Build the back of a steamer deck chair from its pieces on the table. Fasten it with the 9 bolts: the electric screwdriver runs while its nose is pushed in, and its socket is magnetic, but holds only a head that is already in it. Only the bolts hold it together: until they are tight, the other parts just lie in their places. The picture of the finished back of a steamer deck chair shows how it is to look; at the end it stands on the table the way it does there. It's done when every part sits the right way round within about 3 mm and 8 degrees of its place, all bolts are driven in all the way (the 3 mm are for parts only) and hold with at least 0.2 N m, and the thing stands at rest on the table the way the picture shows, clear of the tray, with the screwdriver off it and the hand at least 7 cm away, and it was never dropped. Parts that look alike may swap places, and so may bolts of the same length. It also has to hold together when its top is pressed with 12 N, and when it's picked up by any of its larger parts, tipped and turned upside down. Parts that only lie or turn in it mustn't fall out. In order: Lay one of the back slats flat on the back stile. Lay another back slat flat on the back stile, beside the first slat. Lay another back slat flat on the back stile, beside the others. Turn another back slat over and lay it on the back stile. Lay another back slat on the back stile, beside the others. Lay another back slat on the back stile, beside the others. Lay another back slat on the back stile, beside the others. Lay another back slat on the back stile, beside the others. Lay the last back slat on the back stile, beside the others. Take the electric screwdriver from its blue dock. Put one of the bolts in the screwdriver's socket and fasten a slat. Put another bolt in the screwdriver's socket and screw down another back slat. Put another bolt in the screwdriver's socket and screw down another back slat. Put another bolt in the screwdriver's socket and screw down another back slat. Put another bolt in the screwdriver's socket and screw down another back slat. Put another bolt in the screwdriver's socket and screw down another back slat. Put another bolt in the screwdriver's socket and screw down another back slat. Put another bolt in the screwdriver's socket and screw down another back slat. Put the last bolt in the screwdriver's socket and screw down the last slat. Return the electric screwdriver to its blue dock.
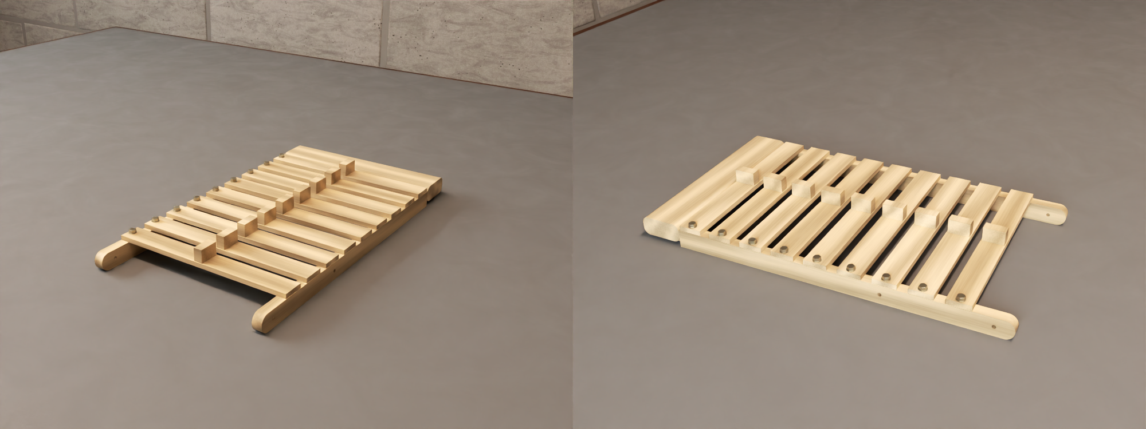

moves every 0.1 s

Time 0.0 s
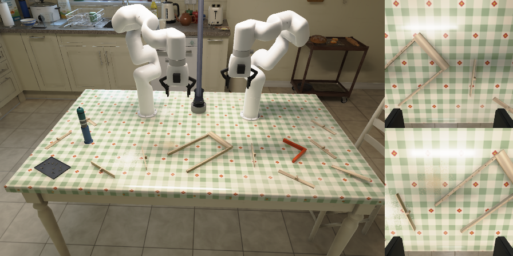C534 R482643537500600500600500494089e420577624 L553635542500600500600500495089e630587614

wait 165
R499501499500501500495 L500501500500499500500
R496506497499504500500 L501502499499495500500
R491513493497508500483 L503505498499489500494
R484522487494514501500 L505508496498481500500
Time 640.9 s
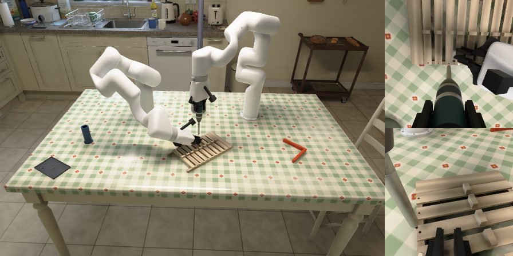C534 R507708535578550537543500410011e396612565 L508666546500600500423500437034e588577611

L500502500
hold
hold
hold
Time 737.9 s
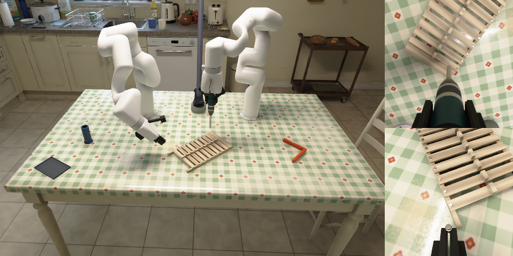C534 R463697519562577517527500404002e414584591 L523655546500600500405500532034e594578625

R545501520503495491500
R544501521503495490500
R545501523503496490500
R545502522504496490500
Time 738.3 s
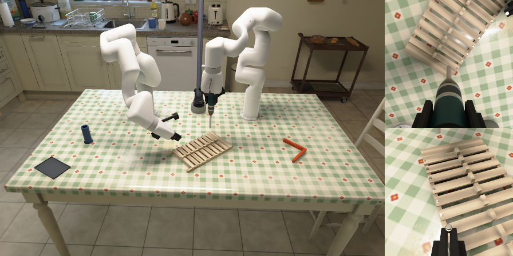C534 R483697527570567525533500406002e414586587 L523655546500600500405500532034e594578625

R545502521504495491500
R544502521504495491500
R543501521503496491500
R537502520503497492500
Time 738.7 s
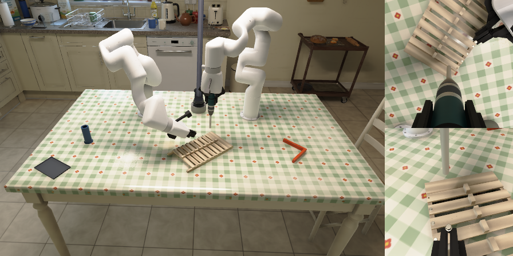C534 R502698536576555534540500408002e412591578 L523655546500600500405500532034e594578625

R532506518502498495500
R526509514501499497500
R521510510
R518509508
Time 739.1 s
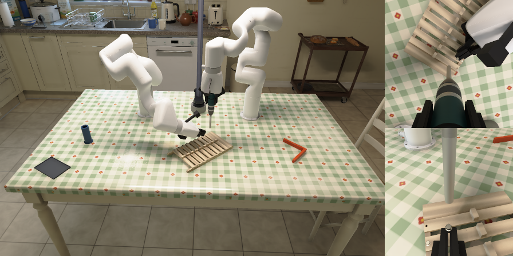C534 R514701542579549537543500409002e413597571 L523655546500600500405500532034e594578625

R512507506
R507505504
R503503502
hold
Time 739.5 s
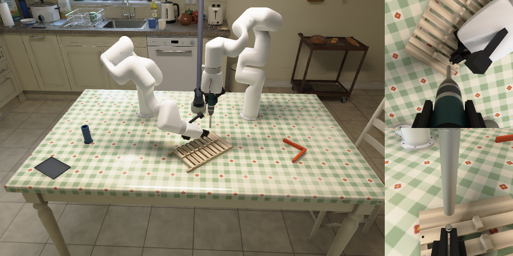C534 R518704544579550537542500409002e414599568 L523655546500600500405500532034e594578625

hold
hold
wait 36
L499500500
L497504499
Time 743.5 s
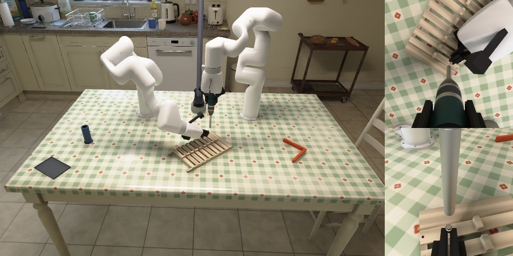C534 R518704544579550537542500409002e414599569 L523655546500600500405500532034e594578624

L496507499
L497507499
L498504499
R500499500 L499503500
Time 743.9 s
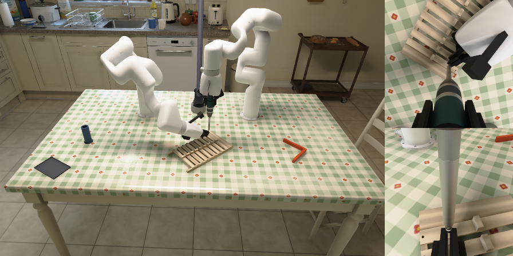C534 R518704544579550537542500409002e414599569 L522658545500600500405500532034e593578623

L500503500
L500503500
L500503500
hold
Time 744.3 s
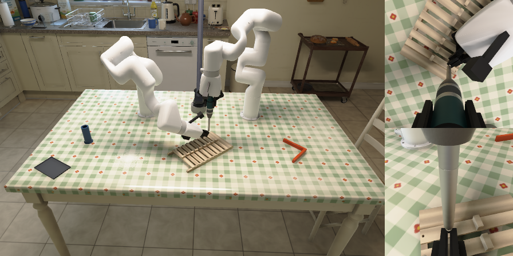C534 R518704544578550536542500409002e414599569 L522659545500600500405500532034e593577623

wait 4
L500501500
L500500500500499500500
L500500500500484500500
R500499500 L501500500500466500500
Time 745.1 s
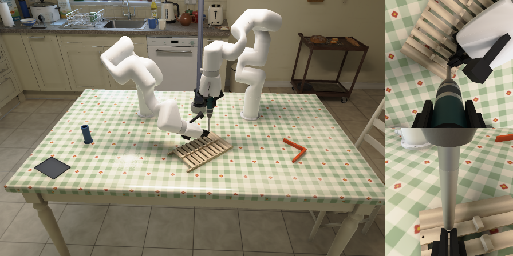C534 R518704544578550537542500409002e414599569 L522659545501600500403501523034e593577622

L501499500500456500500
L501499500500453500500
L501499501499453500500
L501500501499453500500
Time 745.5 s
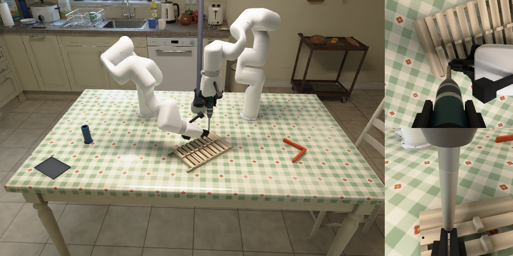C534 R518703544579550537542500409002e414599569 L522659545500600500409500458034e591578625

L500499500500456500500
L500499500501480500500
L500499500500507500500
L500499500500513500500
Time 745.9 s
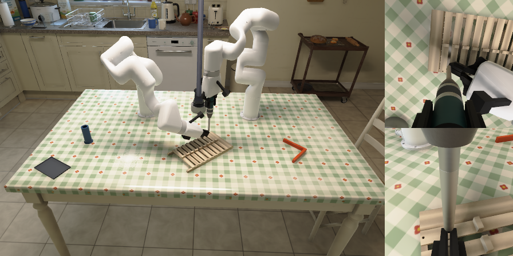C534 R518704544579550537542500409002e414599569 L522659545500600499426500433034e590578626

hold
hold
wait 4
L500498500
L500495500
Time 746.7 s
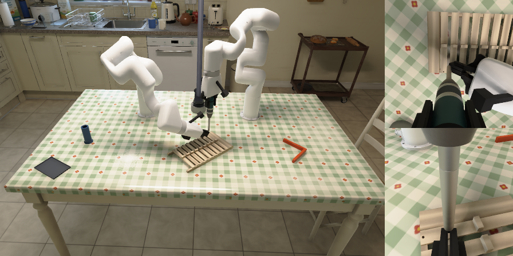C534 R518704544579550537542500409002e414599569 L522659545500600499423500437034e591578626

L501492500
L503489501
L504490502
R500501500 L503496502
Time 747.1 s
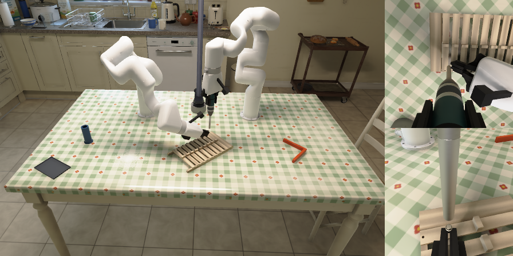C534 R518703544579550536542500409002e414599569 L523655546500600499423500437034e591578627

L503501501
hold
hold
hold
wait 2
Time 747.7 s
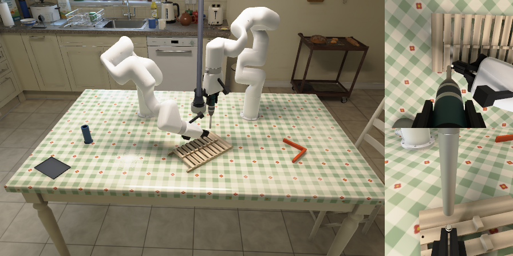C534 R518704544579550537542500409002e414599569 L524656546500600500423500437034e592579628

hold
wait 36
L498500499
L495502498
L495504497
